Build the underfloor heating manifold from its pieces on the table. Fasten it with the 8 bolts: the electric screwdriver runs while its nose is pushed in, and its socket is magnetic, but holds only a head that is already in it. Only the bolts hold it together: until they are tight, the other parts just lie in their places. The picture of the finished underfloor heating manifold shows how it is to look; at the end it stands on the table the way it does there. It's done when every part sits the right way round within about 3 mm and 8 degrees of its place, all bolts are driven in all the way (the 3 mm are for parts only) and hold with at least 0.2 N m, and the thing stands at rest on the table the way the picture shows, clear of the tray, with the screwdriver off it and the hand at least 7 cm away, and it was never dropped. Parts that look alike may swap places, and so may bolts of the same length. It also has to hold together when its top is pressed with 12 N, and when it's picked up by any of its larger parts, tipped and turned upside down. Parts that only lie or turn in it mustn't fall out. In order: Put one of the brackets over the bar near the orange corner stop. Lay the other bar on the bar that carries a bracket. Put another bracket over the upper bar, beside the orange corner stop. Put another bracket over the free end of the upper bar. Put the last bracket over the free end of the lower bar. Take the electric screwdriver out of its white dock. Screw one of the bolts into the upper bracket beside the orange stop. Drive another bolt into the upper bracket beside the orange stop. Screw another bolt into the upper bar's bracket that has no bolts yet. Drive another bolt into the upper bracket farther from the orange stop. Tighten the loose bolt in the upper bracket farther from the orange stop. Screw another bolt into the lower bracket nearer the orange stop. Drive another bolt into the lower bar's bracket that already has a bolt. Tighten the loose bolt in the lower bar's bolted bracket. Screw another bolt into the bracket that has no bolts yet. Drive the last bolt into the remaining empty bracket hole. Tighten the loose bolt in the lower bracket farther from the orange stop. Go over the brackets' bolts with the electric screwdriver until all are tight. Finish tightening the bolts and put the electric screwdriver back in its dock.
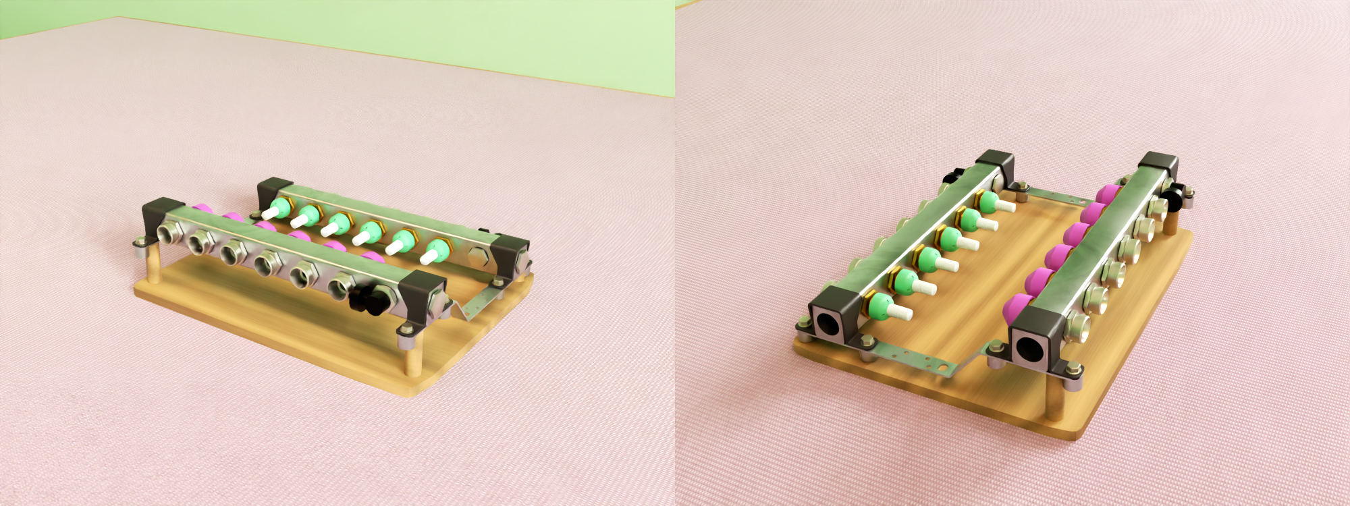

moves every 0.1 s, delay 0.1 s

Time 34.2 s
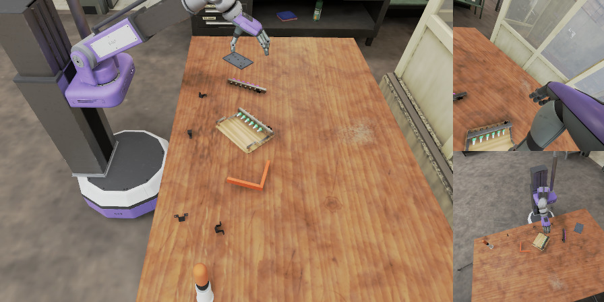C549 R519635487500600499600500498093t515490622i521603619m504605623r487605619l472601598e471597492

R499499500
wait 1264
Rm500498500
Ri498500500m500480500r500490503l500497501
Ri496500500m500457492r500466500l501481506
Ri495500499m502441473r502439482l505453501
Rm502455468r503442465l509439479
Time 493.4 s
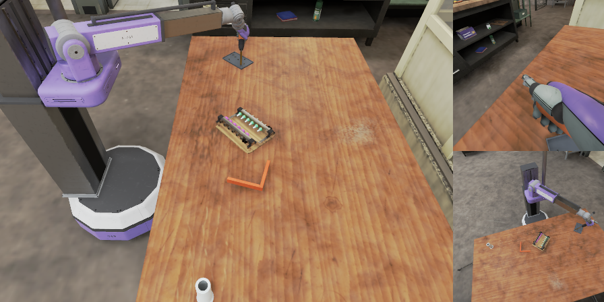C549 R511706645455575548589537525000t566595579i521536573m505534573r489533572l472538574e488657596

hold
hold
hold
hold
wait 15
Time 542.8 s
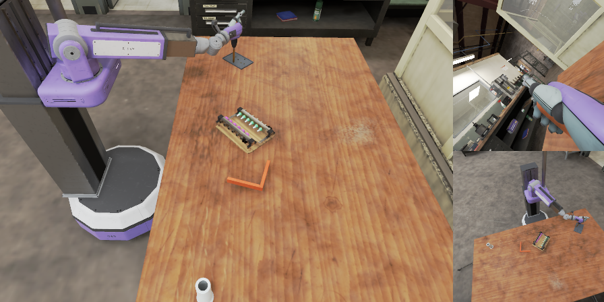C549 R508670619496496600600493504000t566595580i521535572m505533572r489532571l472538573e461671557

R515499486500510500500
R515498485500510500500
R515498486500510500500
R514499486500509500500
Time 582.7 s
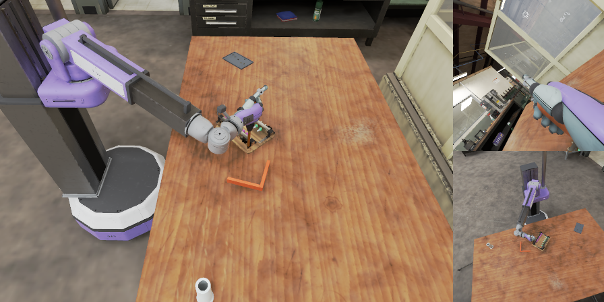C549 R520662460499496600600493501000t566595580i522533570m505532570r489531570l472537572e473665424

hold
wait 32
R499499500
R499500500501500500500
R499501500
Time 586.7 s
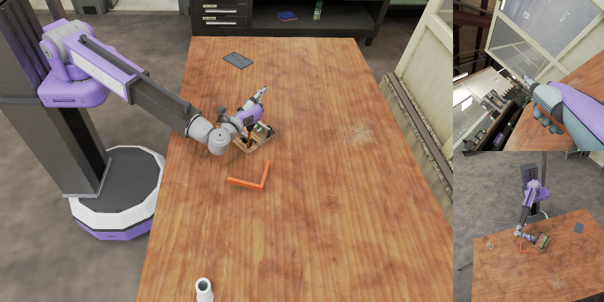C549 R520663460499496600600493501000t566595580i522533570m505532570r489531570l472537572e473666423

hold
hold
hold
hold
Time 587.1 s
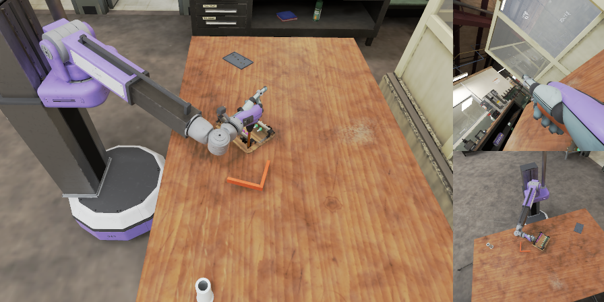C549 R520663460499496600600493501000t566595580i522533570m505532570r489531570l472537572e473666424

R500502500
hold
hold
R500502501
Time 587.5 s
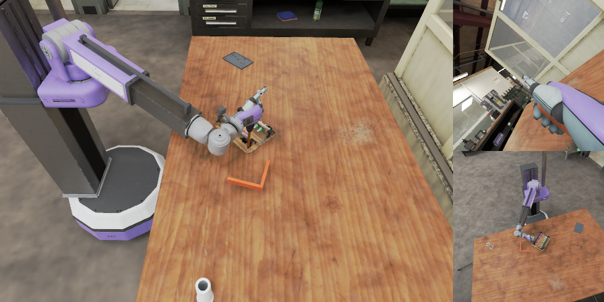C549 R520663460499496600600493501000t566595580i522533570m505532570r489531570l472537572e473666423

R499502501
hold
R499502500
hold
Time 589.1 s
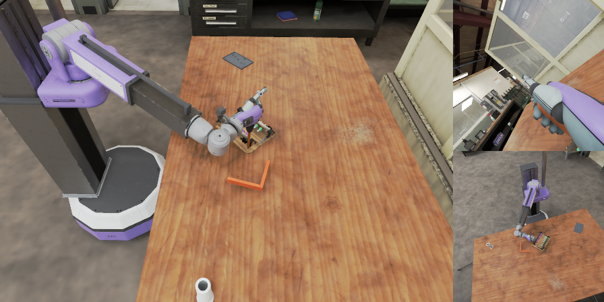C549 R520663460498496600600493501000t566595580i522533570m505531570r489531570l472537572e473667423

Rr500500494
R499502500
hold
hold
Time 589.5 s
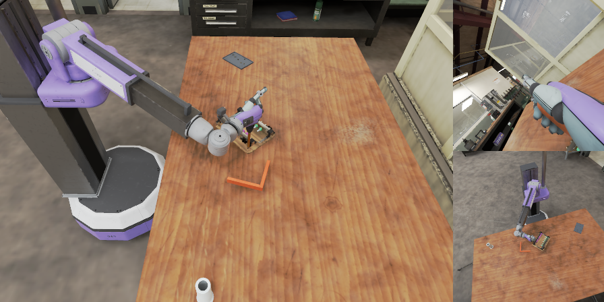C549 R520664460498496600600493501000t566595580i522533570m505532570r489531570l472537572e473667423

hold
hold
hold
hold
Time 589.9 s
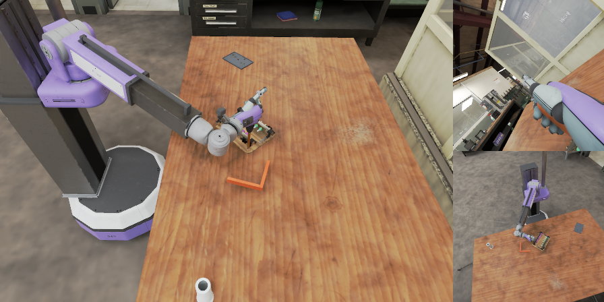C549 R520664460499496600600493501000t566595580i522533570m505532570r489531570l472537572e473667423

hold
hold
hold
hold
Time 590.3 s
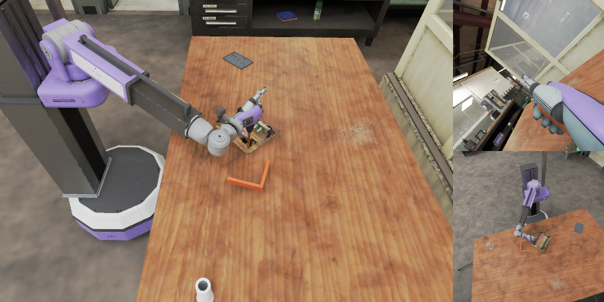C549 R520664460499496600600493501000t566595580i522533570m505532570r489531570l472537572e473667423

hold
hold
hold
hold
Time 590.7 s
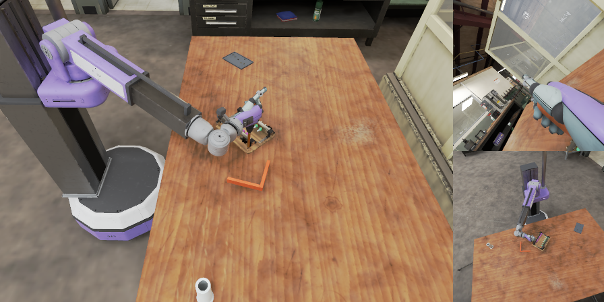C549 R520664460499496600600493501000t566595580i522533570m505532570r489531570l472537572e473667423

hold
hold
hold
hold
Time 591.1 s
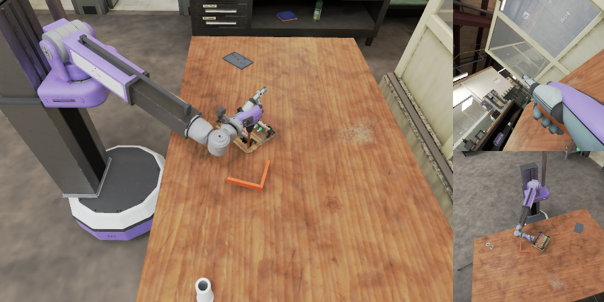C549 R520664460499496600600493501000t566595580i522533570m505532570r489531570l472537572e473667423

hold
hold
hold
hold
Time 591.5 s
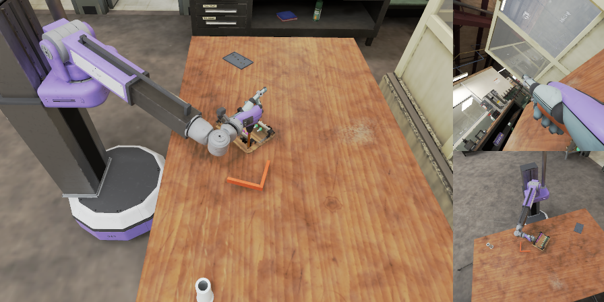C549 R520664460499496600600493501000t566595580i522533570m505532570r489531570l472537572e473667423

R500501500501500500500
R499499500500498500500
R499498501499498500500
R499498501500498500500
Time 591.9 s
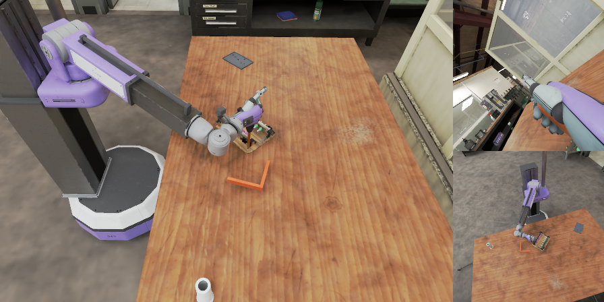C549 R520663460497497600600493503000t566595580i522533570m505532570r489531570l472537572e474666423

R499497501500498500500
R499496500
R499495500
R499495501
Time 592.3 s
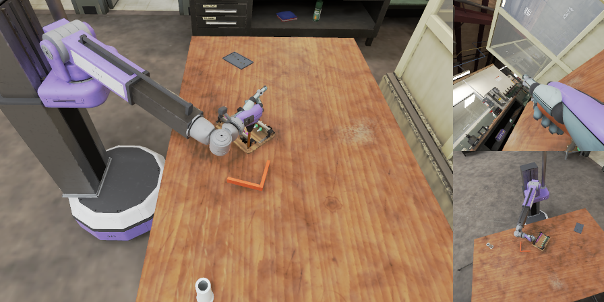C549 R520663460495496600600493505000t566595580i522533570m505531570r489531570l472537572e474665423

R499496501
hold
hold
hold
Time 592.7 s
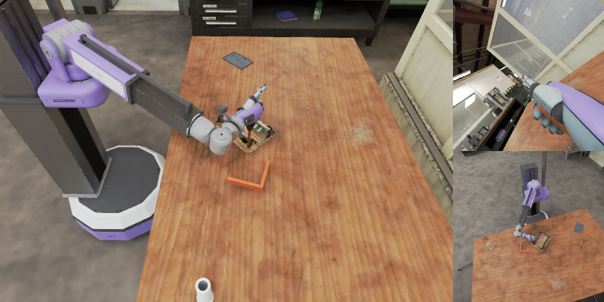C549 R520662460495496600600493505000t566595580i522533570m505531570r489531570l472537572e474665423

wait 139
R499497500
R499492500
R499485502
R499477507
R500474517499499500500
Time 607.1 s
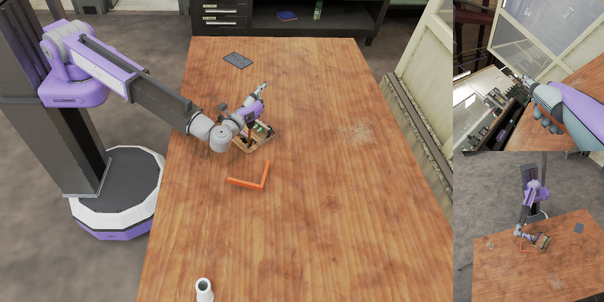C549 R520655462495497600600493505000t566595580i522533570m505531570r489531570l472537572e474660424

R500477535
R500483549500498500500
R499487556500498500500
R499490557500498500500
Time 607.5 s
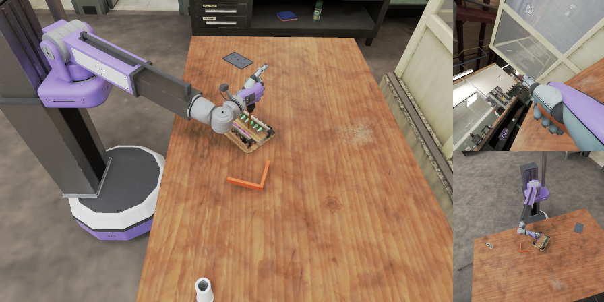C549 R520650479492496600599493507000t566595580i522533570m505531570r489531570l472537572e475654439

R498495558
R498498559500498500500
R498499558499498500500
R498500558499498500500
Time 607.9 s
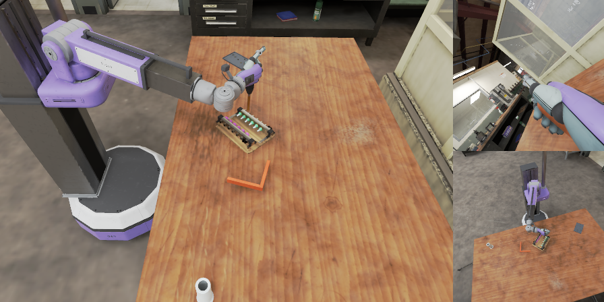C549 R520649503489496599599493510000t566595580i522533570m505531570r489531570l472537572e474653459

R497501558
R496502558500498500500
R495502557
R496502558499498500500
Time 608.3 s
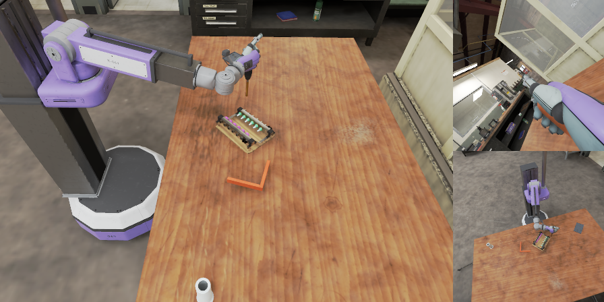C549 R518650530486496599599493513000t566595580i522533570m505531570r489531570l472537572e473654479

R496501559
R496500558499498500500
R495500557
R495501557499498500500i500500494
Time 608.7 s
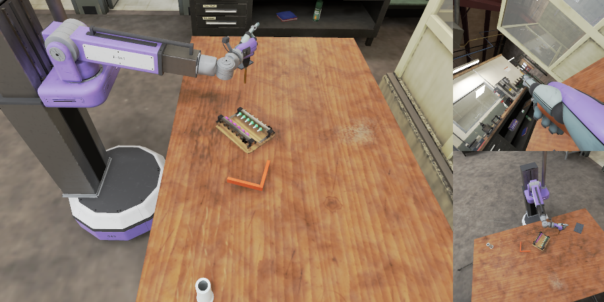C549 R517650551484496599599493516000t566595580i522533570m505531570r489531570l472537572e473655499

R494502558
R494502558500499500500
R493501557500499500500
R493501556499498500500
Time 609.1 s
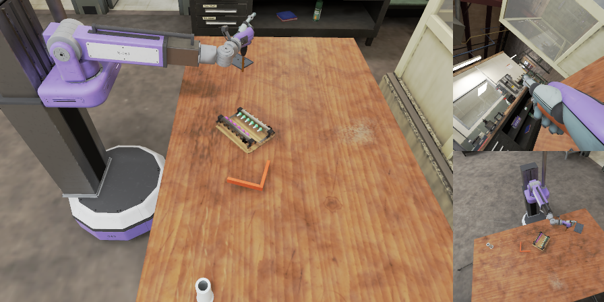C549 R514652578481496598598493519000t566595580i522533570m505531570r489531570l472537572e472656518

R493500555499498500500
R493501555
R493503555499499500500
R492505555499498500500
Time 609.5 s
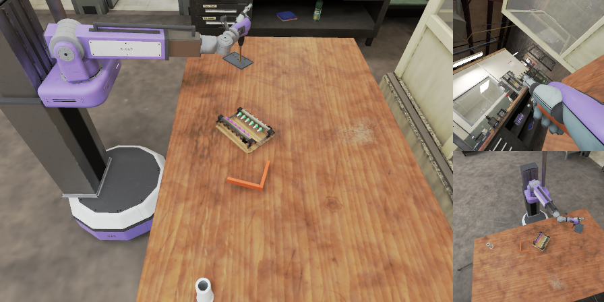C549 R511653602478496598597493522000t566595580i522533570m505531570r489531570l472537572e471657537

R491508555i500500493
R490510553500499499500
R490513552500498500500
R491516548499498500500
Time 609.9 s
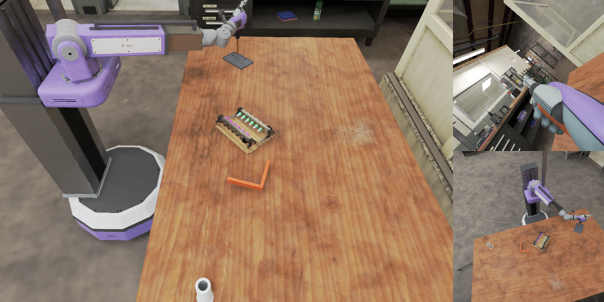C549 R507657621476495597597493524000t566595580i522532569m505531570r489531570l472537572e470661556

R494518536
R496518524
R498516511
R498512503
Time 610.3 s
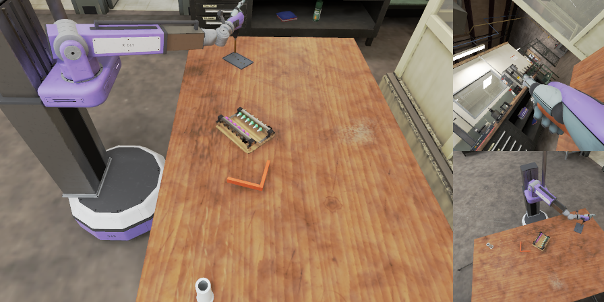C549 R505665633475496597597493525000t566595580i522532569m505531570r489531570l472537572e469667566

R499506499
hold
hold
hold
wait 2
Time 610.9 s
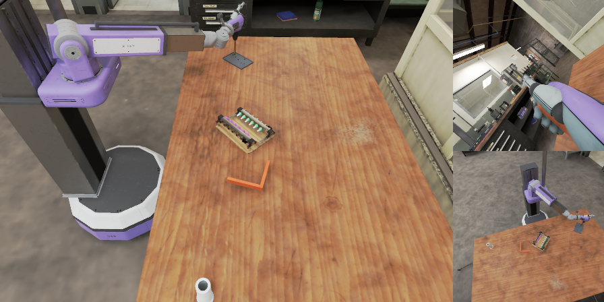C549 R505667633475496597597493525000t566595580i522532569m505531570r489531570l472537572e469669566

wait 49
R499500499
R499502499
R499503499
R499503499
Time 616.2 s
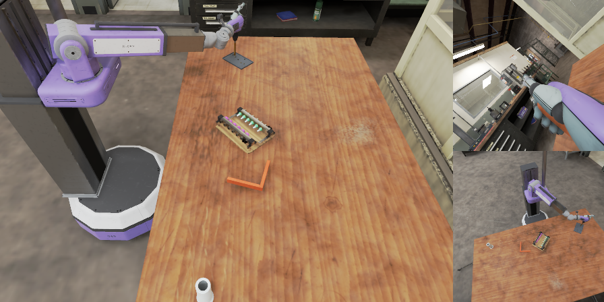C549 R505669633475496597597493525000t566595580i522532569m505531570r489531570l472537572e469670566

R499503500
R499502500
hold
hold
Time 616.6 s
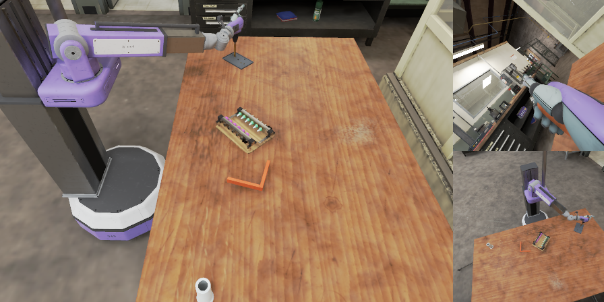C549 R505670633475496597597493525000t566595580i522532569m505531570r489531570l472537572e469671566

hold
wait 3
R499499498
R499499494500502500500
R499499489500503500500
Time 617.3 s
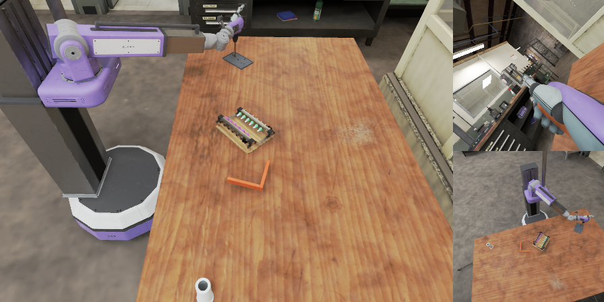C549 R505670632476496597597493524000t566595580i522532569m505531570r489531570l472537572e469671566

R498499484499505500500
R498499482499506500500
R498499481500506500500
R501499483500506500500
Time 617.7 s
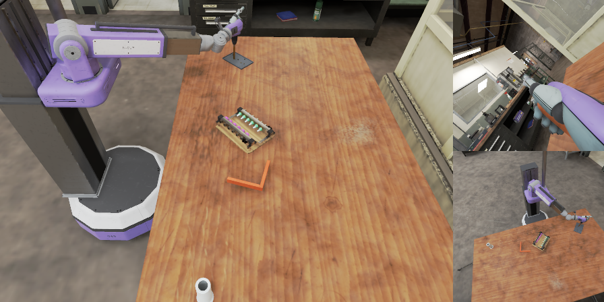C549 R505670626483496598598493517000t566595580i522532569m505531570r489531570l472537572e465671561

R509499489500506500500
R516499494500506500500m500501493
R520499497499506500500
R520499498500506499500
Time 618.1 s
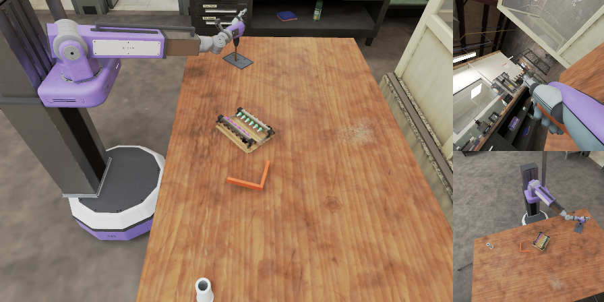C549 R512670623492497600600493507000t566595580i522532569m505531570r489531570l472537572e466671560

R520498498500506499500
R520498498500506500500
R520499498500506500500
R520499498500506500500
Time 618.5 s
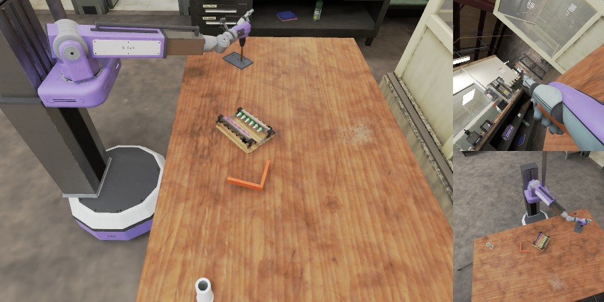C549 R521670623500496600600493499000t566595580i522532569m505531570r489531570l472537572e471671562

R520498498500506500500
R520498498500506500500
R518498498500506499500
R516498497500505499500
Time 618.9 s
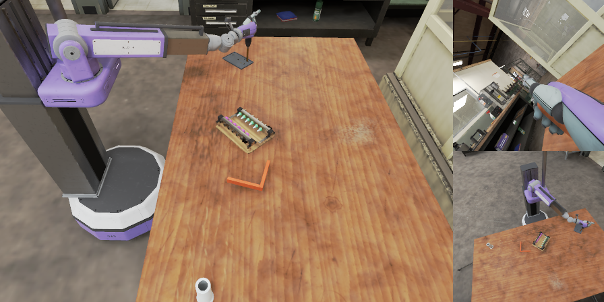C549 R529670622508497600599493492000t566595580i522532569m505531570r489531570l472537572e475671563

R511498497500503500500
R508498498
R505498498
R504498498
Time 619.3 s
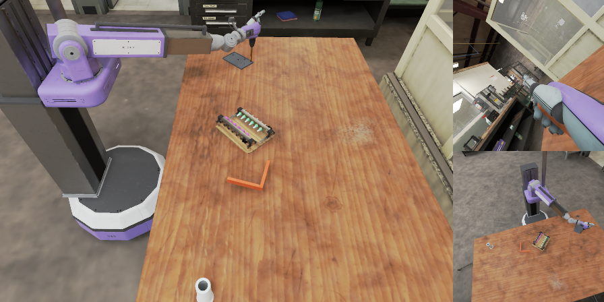C549 R533670621510496599599493490000t566595580i522532569m505531570r489531570l472537572e478671564

hold
hold
hold
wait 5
R498496499
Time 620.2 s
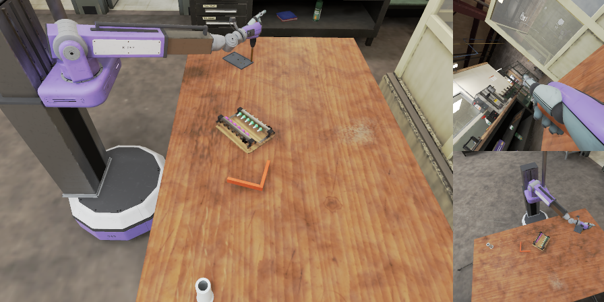C549 R534670621510496599599494489000t566595580i522532569m505531570r489530570l472537572e479671564

R498492500
R496491501499499498500
R494493504497496497500
R490496508494492497500
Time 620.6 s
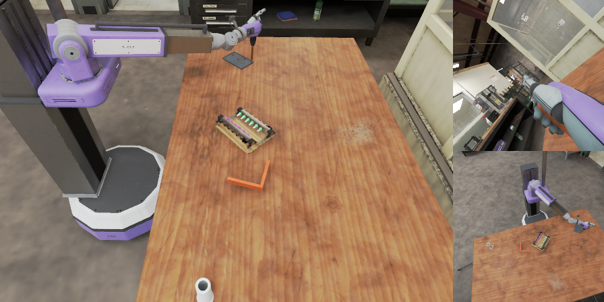C549 R532668623507498600599491493000t566595580i522532569m505531570r489531570l472537572e478670564

R485499512492489496500
R481502514490486494500
R479503514489485493500
R478504513488484494500
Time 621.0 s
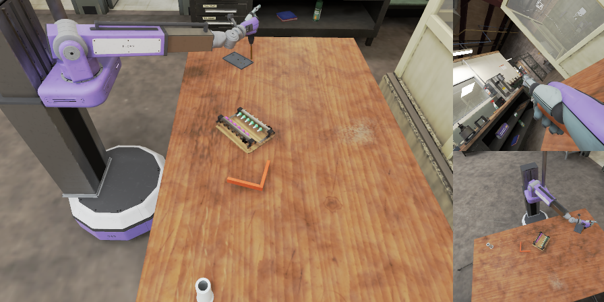C549 R524670629489512599598483513000t566595580i522532569m505531570r489531570l472537572e480667564

R477506511488484494500
R477507510488484494500
R477508509489484493500
R477509508489484493500
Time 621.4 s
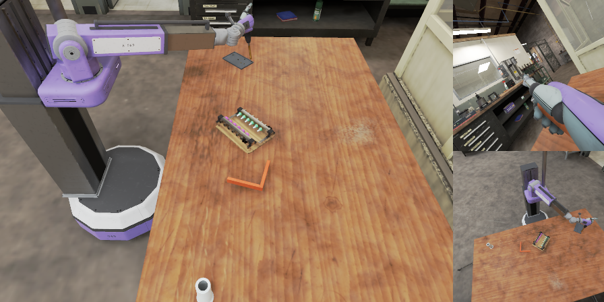C549 R515674633472526592592480534000t566595580i522532569m505531570r489531570l472537572e482665565

R477509505488484493500
R477509503488485493500
R476509502488485493500
R476510502488484493500
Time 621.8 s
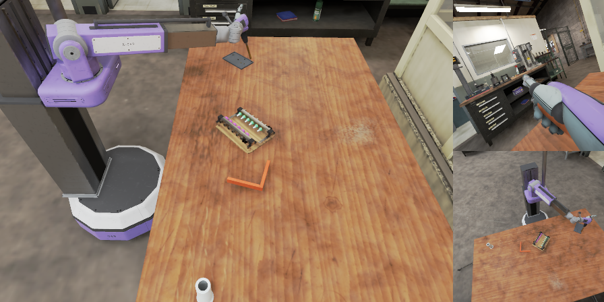C549 R504680634455545577579479558000t566595580i522532569m505531570r489531570l472537572e483663567

R477511500488484493500m500501493
R479512498489484494500
R479513495489484494500
R480513494488484493500
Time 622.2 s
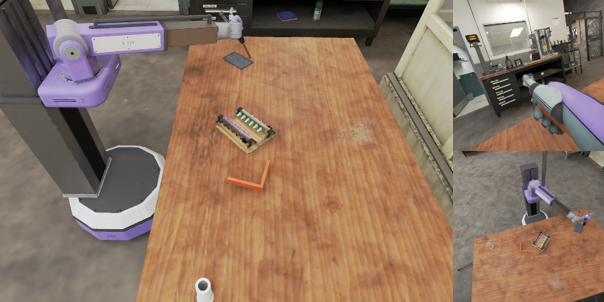C549 R496686633445557561564482574000t566595580i522532569m505531569r489531570l472537572e485661570

R481513492488484493500
R482513490489484493500
R482513489489484493500
R482512488488484493500
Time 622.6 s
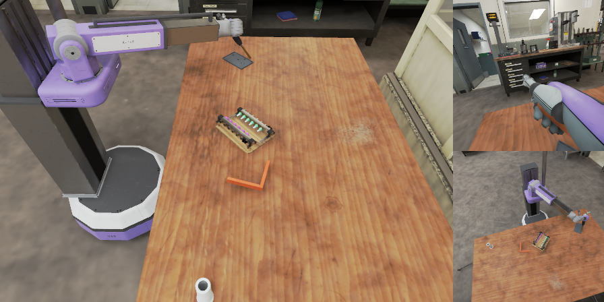C549 R488692629440570539545490589000t566595580i522532569m505531569r489531570l472537572e486659572

R483512487488484492500
R484513485489484492500
R486512483489484493500
R488511483489485494500
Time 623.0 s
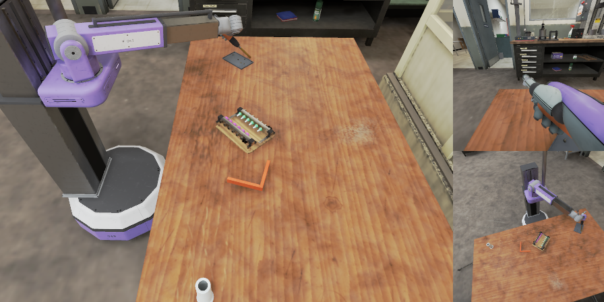C549 R481699621441580511522503598000t566595580i522532569m505531569r489531570l472537572e485658575

R490510484489486493500
R492509487491488494500
R494507491494492496500
R496505495497496498500
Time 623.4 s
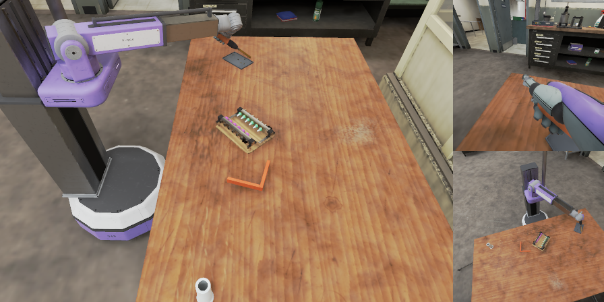C549 R479704616445584495509512599000t566595580i522532569m505531569r489531570l472537572e485657578

hold
R499499499500499498500
hold
hold
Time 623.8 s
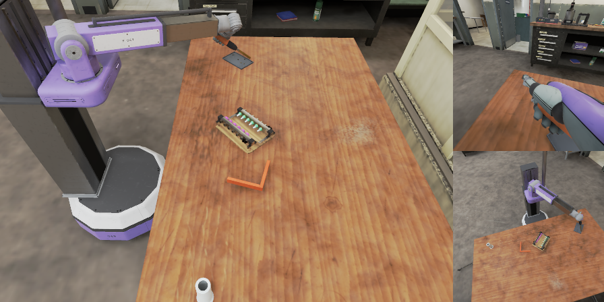C549 R478705616447584494507512599000t566595580i522532569m505531569r489531570l472537572e484658578

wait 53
R499499499
R499503498
R499506498
R498507498
R498504499
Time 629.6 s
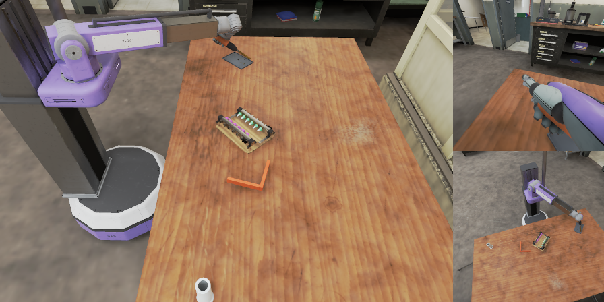C549 R478707615446584493507512599000t566595580i522532569m505531569r489531570l472537572e484660578

hold
hold
hold
hold
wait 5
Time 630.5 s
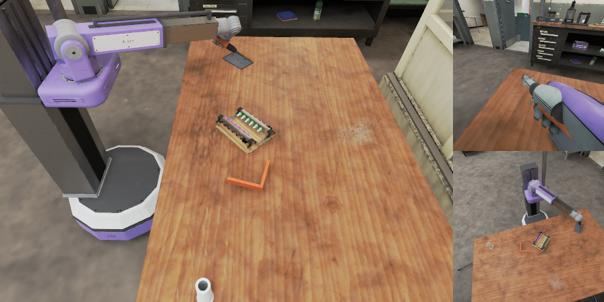C549 R478708615446584494507512599000t566595580i522532569m505531569r489531570l472537572e484660578

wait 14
R501499499
R503501499
R503501499
R502500499
R500500499
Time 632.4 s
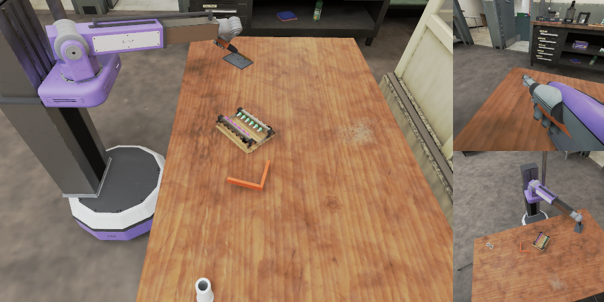C549 R479709615446584494507512599000t566595580i522532569m505531569r489531570l472537572e485661578

R500501499
R499501499
R499500499
R499500499
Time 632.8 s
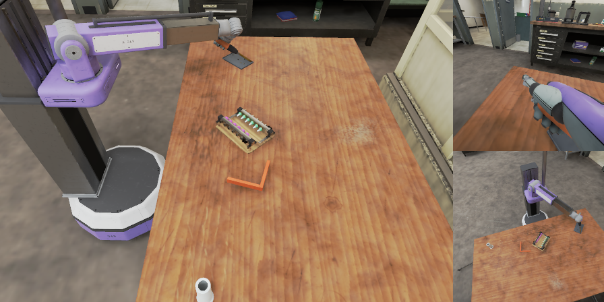C549 R479710615447584493507512599000t566595580i522532569m505531569r489531570l472537572e485662578

R500500499
hold
R500499499
hold
